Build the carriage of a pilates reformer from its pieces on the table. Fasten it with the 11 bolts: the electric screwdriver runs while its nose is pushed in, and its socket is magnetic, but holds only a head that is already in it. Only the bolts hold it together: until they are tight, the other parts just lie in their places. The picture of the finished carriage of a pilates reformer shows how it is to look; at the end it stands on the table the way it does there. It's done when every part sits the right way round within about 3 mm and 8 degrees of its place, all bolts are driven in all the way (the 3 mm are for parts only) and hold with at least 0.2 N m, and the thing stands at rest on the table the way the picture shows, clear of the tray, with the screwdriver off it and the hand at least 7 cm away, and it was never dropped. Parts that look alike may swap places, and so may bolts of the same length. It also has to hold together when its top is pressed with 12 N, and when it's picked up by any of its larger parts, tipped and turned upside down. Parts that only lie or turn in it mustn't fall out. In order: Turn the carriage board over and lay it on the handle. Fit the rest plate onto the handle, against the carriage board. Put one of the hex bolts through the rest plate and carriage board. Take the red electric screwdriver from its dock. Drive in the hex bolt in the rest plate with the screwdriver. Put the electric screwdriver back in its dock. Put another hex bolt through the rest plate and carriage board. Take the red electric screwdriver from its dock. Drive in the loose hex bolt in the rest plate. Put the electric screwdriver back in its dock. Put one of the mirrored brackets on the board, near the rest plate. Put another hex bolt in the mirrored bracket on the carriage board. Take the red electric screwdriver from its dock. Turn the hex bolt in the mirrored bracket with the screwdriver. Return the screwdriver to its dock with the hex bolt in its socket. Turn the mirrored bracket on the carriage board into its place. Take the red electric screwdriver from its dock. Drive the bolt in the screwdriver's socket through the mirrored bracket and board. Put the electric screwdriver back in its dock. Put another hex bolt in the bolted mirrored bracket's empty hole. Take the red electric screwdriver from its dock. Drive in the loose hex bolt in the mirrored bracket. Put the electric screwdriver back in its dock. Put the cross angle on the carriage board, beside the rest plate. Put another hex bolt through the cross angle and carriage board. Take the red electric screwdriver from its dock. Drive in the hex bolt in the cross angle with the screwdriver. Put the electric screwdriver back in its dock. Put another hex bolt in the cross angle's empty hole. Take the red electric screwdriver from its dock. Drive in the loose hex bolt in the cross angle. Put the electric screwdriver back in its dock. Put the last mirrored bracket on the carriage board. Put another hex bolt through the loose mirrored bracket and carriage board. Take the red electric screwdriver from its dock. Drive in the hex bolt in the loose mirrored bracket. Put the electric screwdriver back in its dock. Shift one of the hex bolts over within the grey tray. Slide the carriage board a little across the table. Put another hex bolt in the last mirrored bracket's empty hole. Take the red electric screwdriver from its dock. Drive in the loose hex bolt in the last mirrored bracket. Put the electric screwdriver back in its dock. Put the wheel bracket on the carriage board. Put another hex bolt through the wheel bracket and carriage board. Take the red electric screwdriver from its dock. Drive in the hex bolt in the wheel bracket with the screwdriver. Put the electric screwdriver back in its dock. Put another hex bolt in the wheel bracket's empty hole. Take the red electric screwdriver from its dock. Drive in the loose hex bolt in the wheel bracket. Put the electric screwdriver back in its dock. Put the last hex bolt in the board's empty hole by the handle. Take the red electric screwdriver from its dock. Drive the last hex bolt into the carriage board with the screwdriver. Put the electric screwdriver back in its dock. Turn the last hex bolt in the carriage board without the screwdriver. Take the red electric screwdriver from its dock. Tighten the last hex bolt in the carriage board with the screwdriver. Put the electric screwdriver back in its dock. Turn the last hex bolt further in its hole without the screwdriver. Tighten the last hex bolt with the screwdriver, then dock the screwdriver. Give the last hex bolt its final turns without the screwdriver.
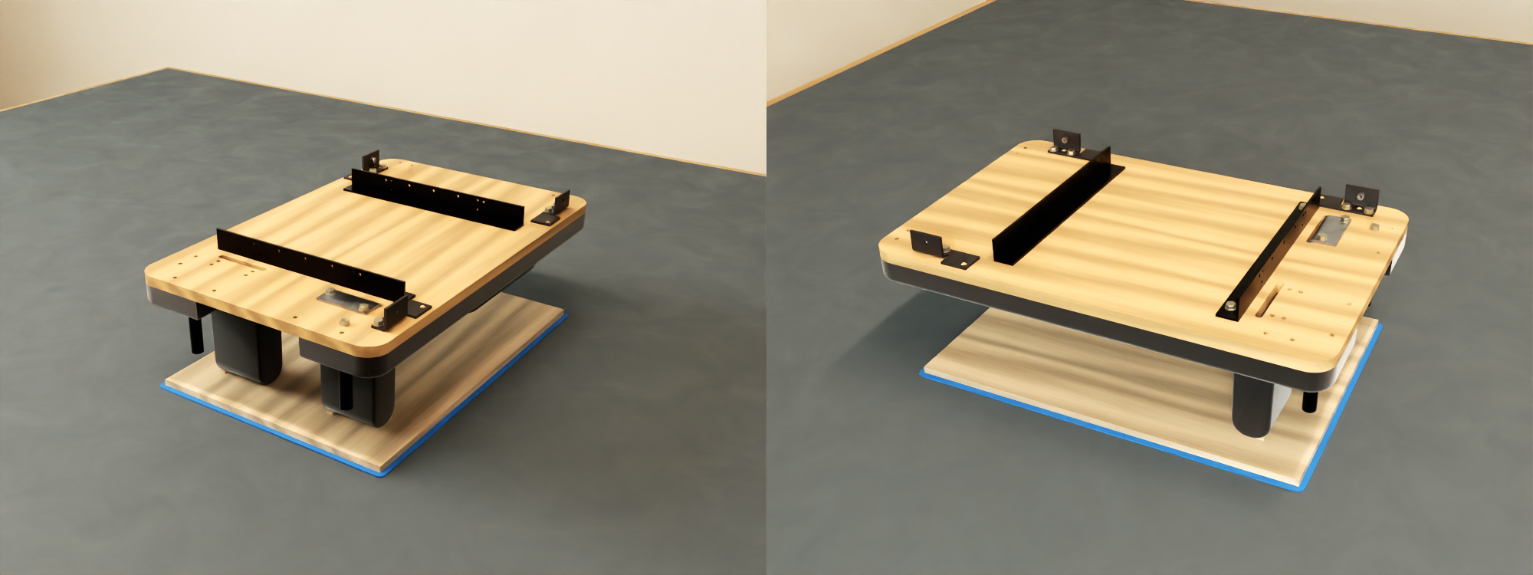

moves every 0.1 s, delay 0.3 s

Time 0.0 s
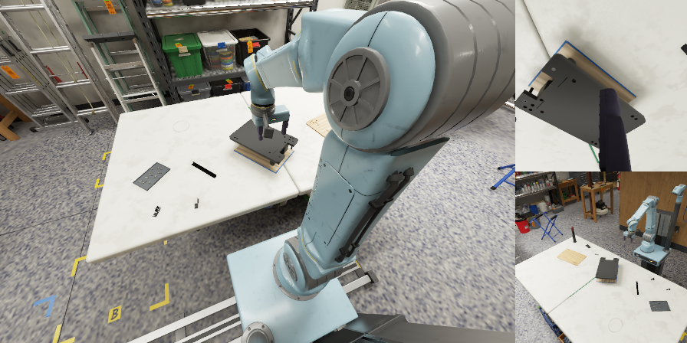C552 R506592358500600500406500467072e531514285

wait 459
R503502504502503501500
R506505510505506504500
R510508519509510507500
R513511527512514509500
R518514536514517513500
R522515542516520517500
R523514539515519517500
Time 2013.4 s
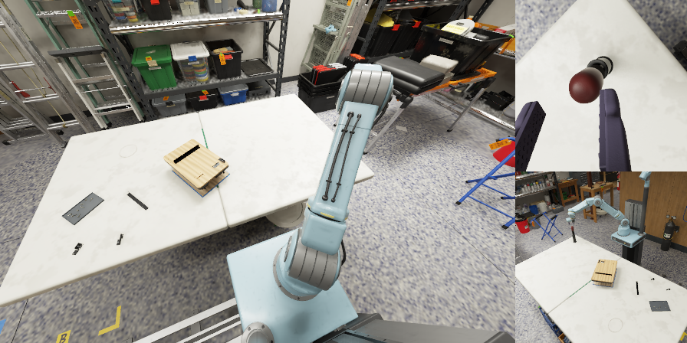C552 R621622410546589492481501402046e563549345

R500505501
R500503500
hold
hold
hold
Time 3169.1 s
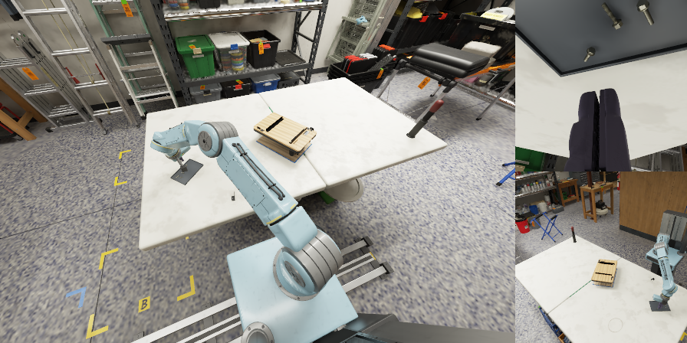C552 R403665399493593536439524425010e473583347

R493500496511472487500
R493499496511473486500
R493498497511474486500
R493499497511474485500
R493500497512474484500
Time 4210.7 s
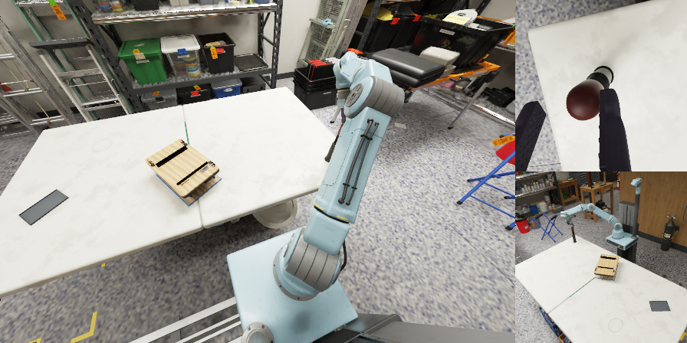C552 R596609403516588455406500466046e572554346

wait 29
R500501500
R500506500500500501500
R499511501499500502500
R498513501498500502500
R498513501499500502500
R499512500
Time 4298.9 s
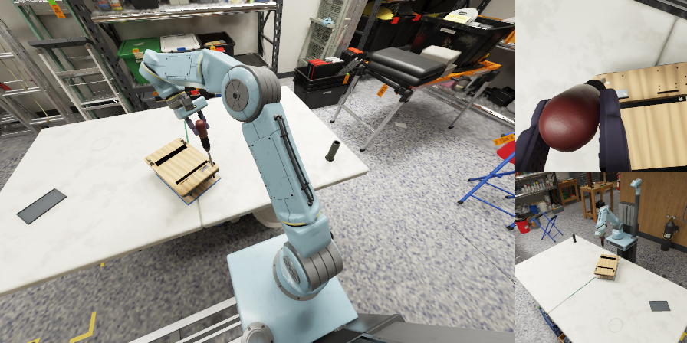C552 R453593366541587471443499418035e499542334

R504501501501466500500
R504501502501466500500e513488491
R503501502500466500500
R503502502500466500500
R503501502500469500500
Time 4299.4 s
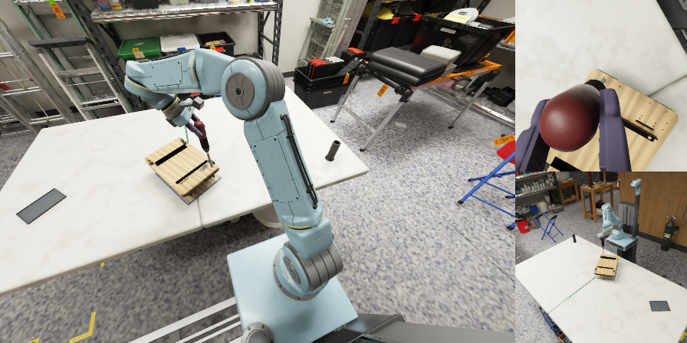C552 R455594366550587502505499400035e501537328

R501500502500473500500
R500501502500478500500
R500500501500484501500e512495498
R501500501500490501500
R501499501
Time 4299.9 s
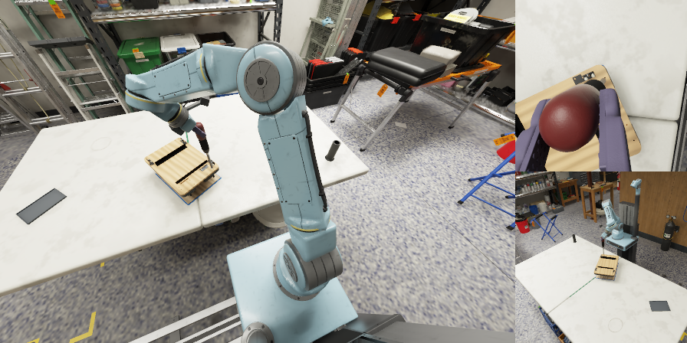C552 R456595367540586530561499421035e509531324

hold
hold
hold
hold
hold
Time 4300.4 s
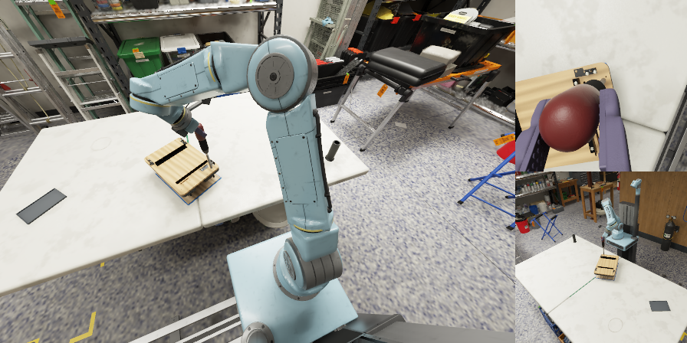C552 R456595367534587536573500432035e512529323

hold
hold
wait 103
R499499501
R498499501501500501500
hold
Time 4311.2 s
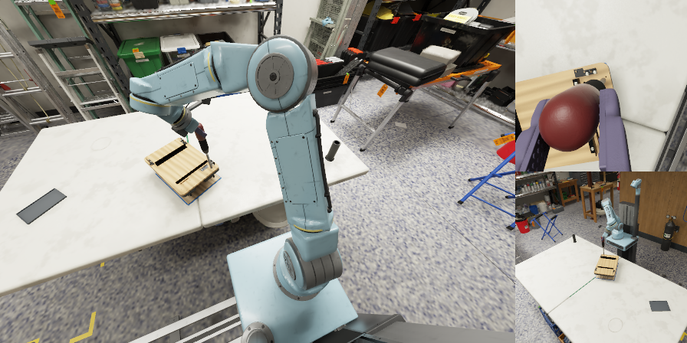C552 R456595367534587536573500432035e512529323

hold
hold
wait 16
R500502500
R500505500e500506501
R500506500
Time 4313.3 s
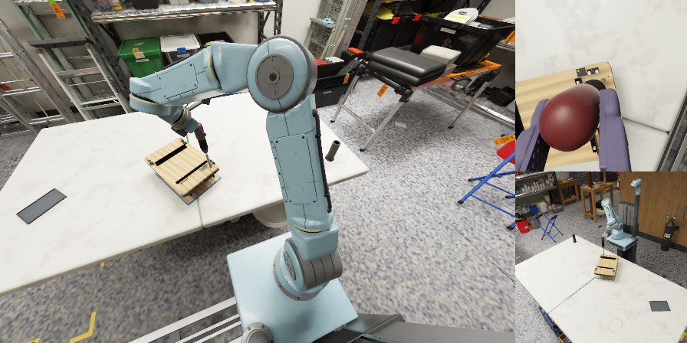C552 R455595368534587537573501432035e512529323

R500503500
hold
hold
hold
hold
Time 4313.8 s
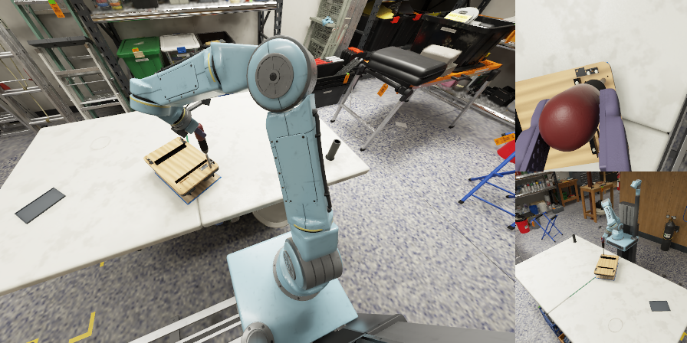C552 R455596368533587537573501432035e512530324

hold
hold
hold
hold
hold
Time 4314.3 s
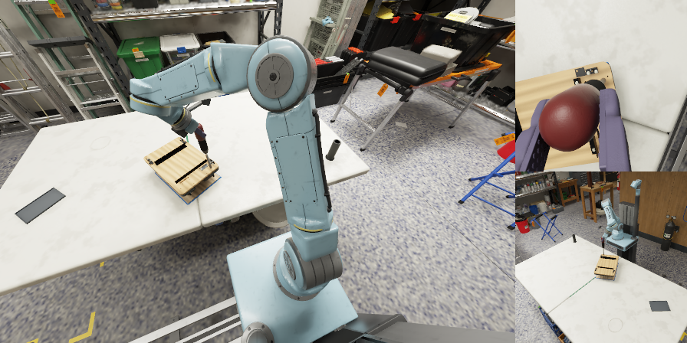C552 R455596368533587537573501432035e512530323

hold
hold
hold
hold
hold
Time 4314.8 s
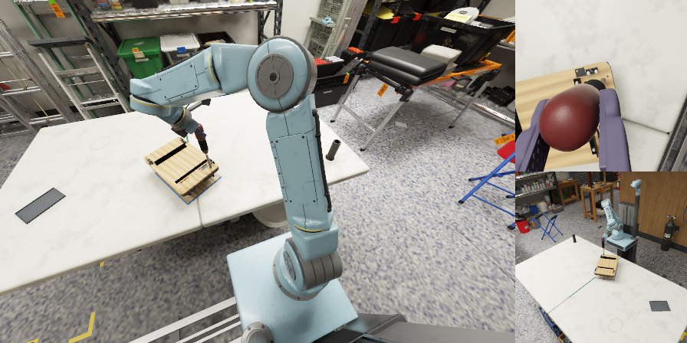C552 R455596368533587537573501432035e512530324

hold
hold
hold
hold
hold
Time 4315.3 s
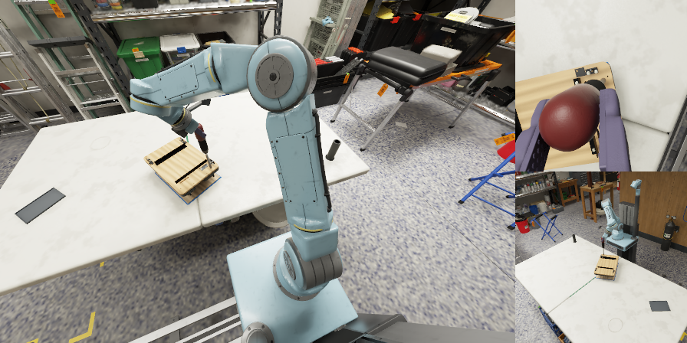C552 R455596368533587537573501432035e512530324

hold
hold
hold
hold
hold
hold
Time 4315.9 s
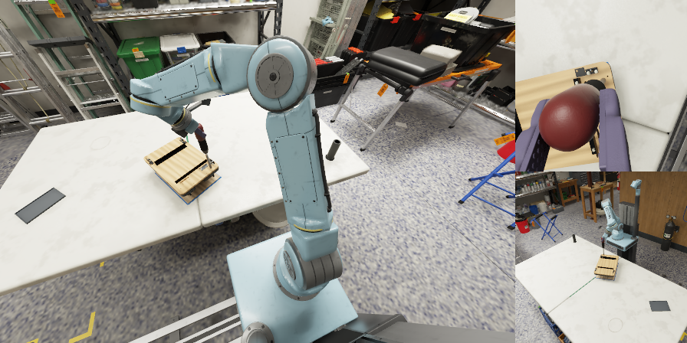C552 R455596368533587537573501432035e512530324

hold
hold
hold
hold
hold
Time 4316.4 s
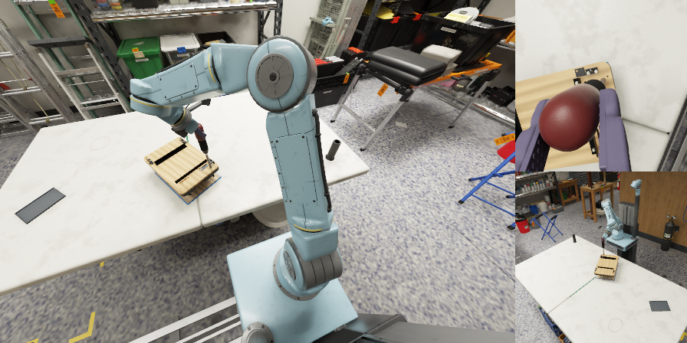C552 R455596368533587537573501432035e512530324

hold
hold
hold
hold
hold
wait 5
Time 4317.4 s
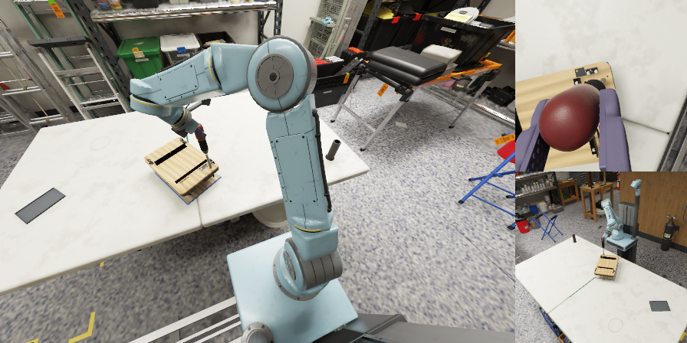C552 R455596368533587537573501432035e512530324

hold
hold
hold
hold
hold
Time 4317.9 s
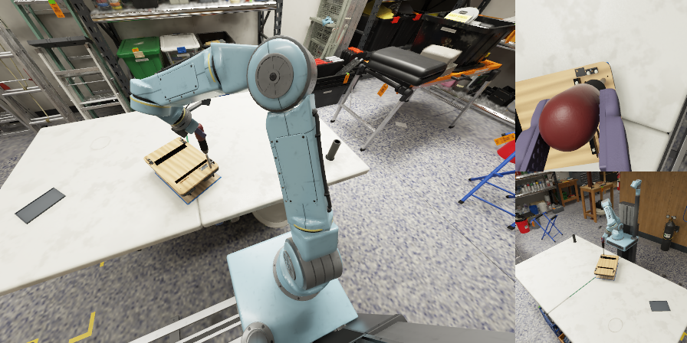C552 R455596368533587537573501432035e512530324

hold
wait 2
R500500500500502500500
R500500499500509500500
R499500498500515500500
R498501498500516500500
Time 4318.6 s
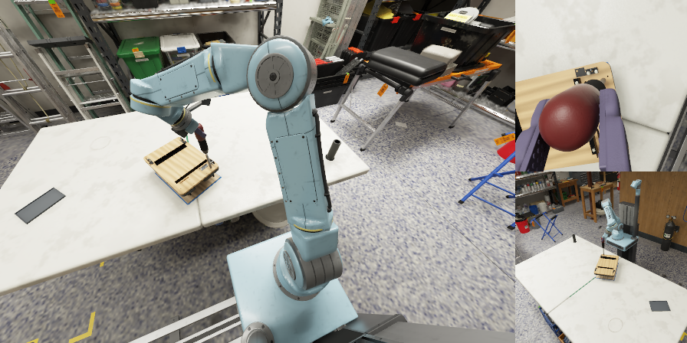C552 R455596368533587537573501432035e512530324

R498501498500517500500
R498501498500517500500
R498501498500517500500
R499501498500517500500
R499501498500517500500e492510505
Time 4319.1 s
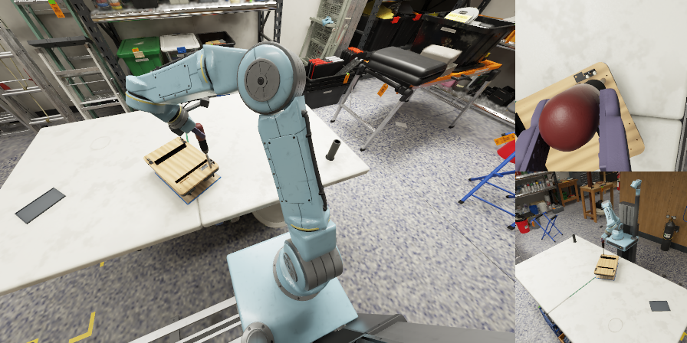C552 R455596367541587527554500416035e508532325

R498501499500518500500
R498501499500517500500
R499501499500517500500
R499500499500515500500
R499500499500509499500
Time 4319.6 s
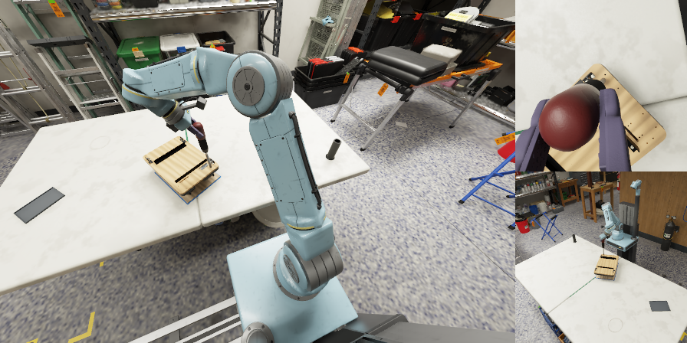C552 R454595366548587512524500403035e503535328

hold
hold
hold
hold
hold
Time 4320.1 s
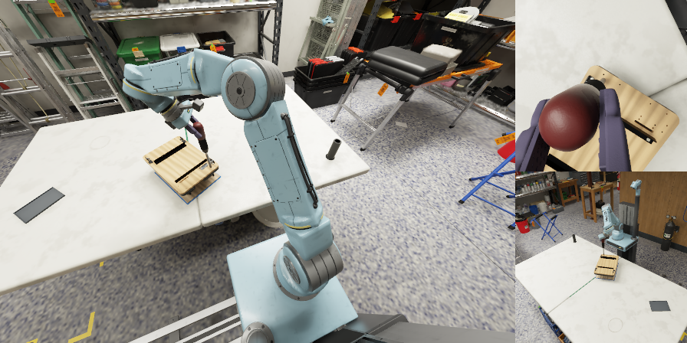C552 R453595365549587502503501400035e500537329

hold
hold
hold
hold
hold
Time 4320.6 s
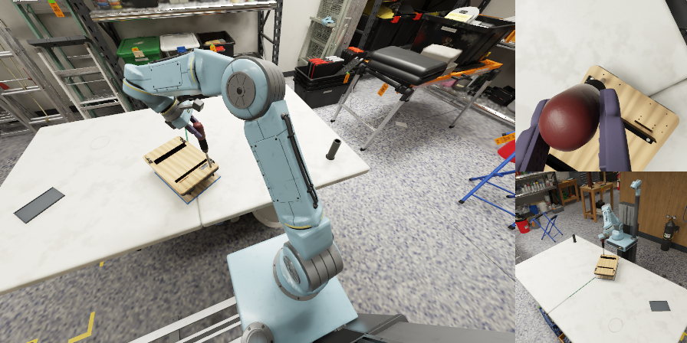C552 R453595365549587502504501400035e500537329

hold
hold
R501501500
hold
hold
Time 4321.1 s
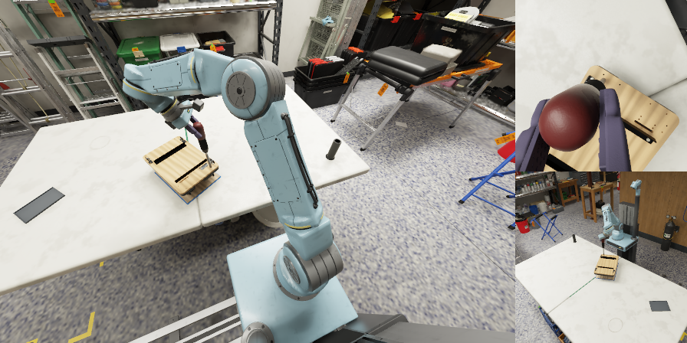C552 R453595365549587502504501400035e500537329

hold
hold
hold
hold
hold
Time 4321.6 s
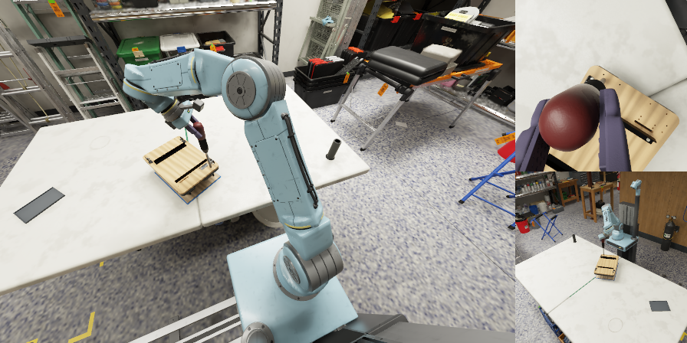C552 R453595365549587502504501400035e500537329

hold
hold
hold
hold
hold
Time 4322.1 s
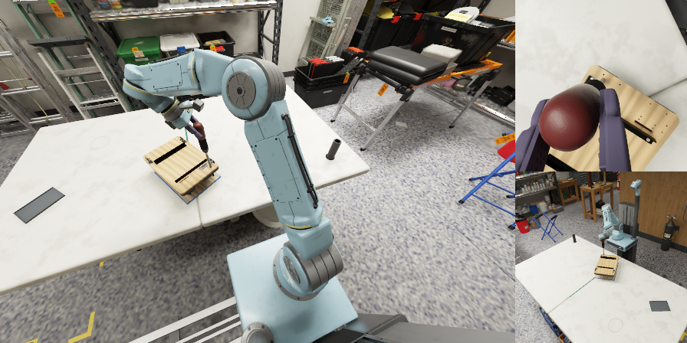C552 R453595365549587502504501400035e500537329

hold
hold
hold
hold
hold
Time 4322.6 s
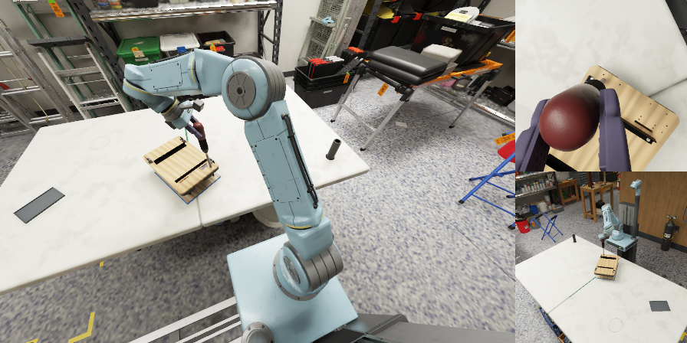C552 R453595365549587502504501400035e500537329

hold
hold
R500500500500506499500
R499500500500513499500
R498501500500516499500
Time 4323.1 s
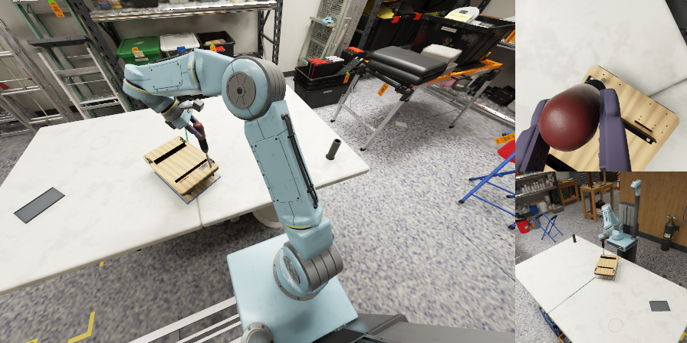C552 R453595365549587502504501400035e500537329

R498501499500517499500
R498501500500517499500
R499501500500517499500
R499501500500517499500e500507508
R498501500500518499500
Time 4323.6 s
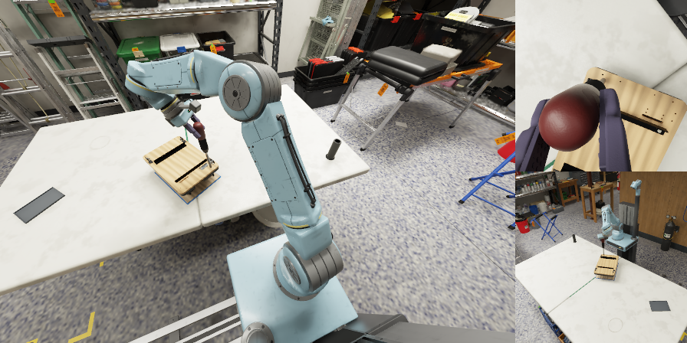C552 R452595365548587491481500402035e498540331

R498501501500517499500
R498501501500517499500
R499501501500517499500
R499501501500517499500
R499501500500512499500
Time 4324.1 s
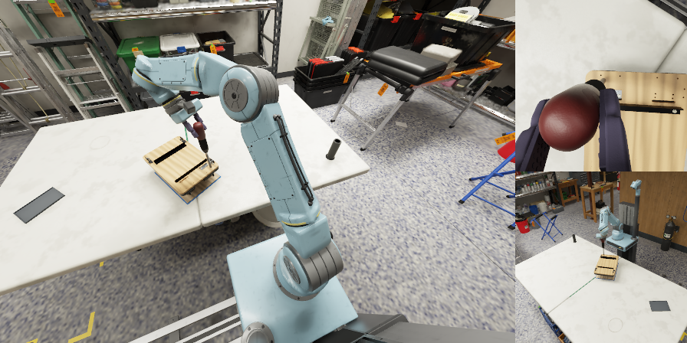C552 R451595365543587476451500413035e498543335

hold
hold
hold
hold
hold
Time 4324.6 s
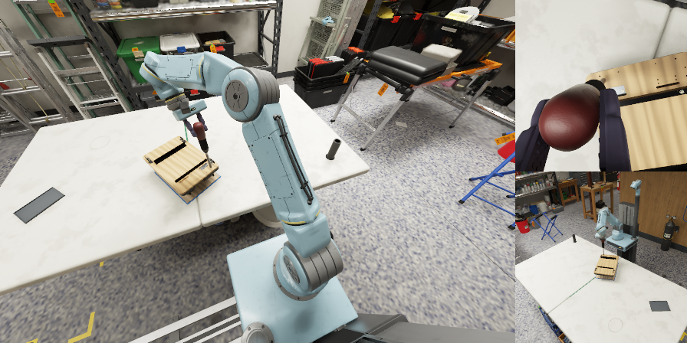C552 R450595366535587466432499427035e499544337

hold
hold
hold
hold
hold
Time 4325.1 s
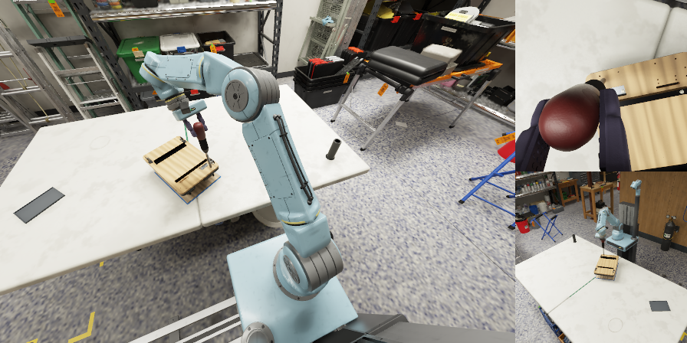C552 R450595366535587466432499427035e499544337

hold
hold
hold
hold
R500500500500504499500
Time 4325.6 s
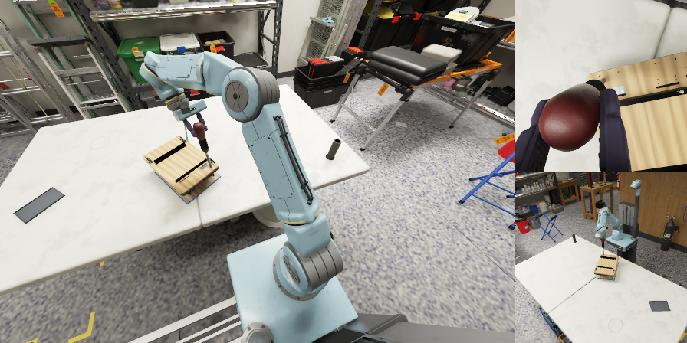C552 R450595366536587466432499427035e499544337

R499501500500511499500
R498501501500516499500
R498500501500518499500
R499500501500518499500
R499500501500517499500
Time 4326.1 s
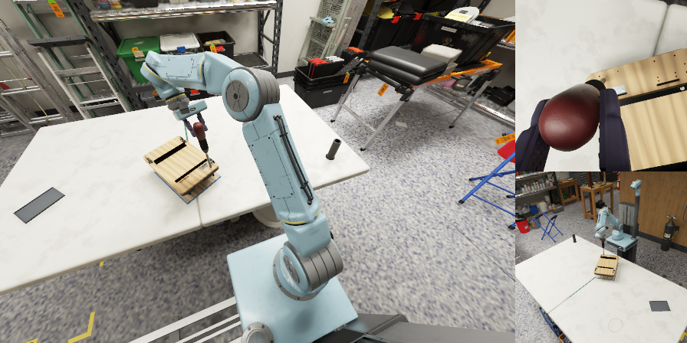C552 R450595366533587464427500432035e499544337

R499500501500517499500
R499500502499517499500e508500505
R499500502499517499500
R498500501499517499500
R498500500500517499500
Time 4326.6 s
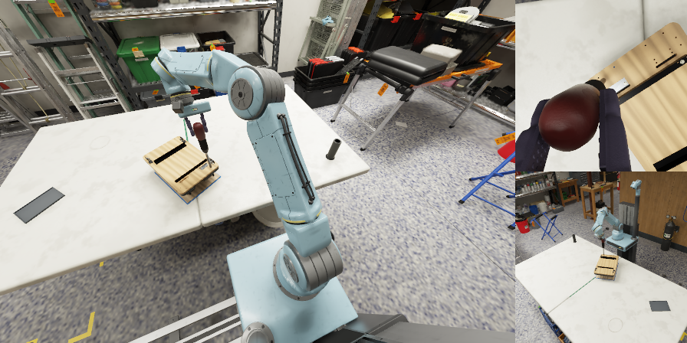C552 R449595366519587455408499460035e502544338

R499500501500517499500
R500500501499512500500
R501501501499505500500
hold
hold
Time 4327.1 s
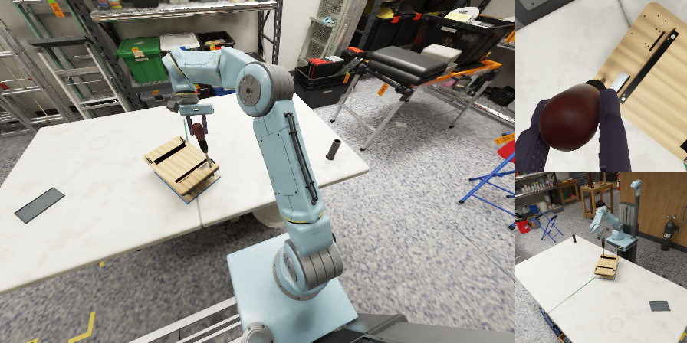C552 R447595367504587451400500492035e506543339

R500500499
hold
hold
hold
hold
